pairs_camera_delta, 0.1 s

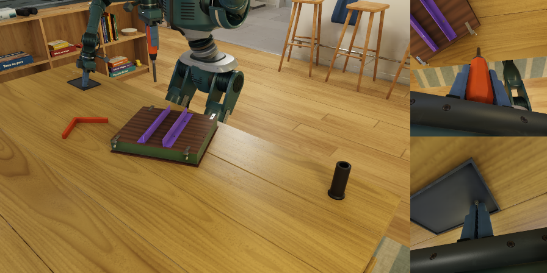R -570 -249 1629, -24 90 37, 55 44 -71, 2. L -196 -350 1267, 0 85 53, -50 -46 74, 30. Base. Camera 661, 0 -85 -52

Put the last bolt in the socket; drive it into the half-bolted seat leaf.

R: position x=-1 y=-4 z=-3 grip=-2 | L: position x=-45 y=-25 z=+13 rotation rx=+0.0 ry=+7.8 rz=+5.4 grip=-29 | base forward=+0 left=+0 turn_left=+0.0
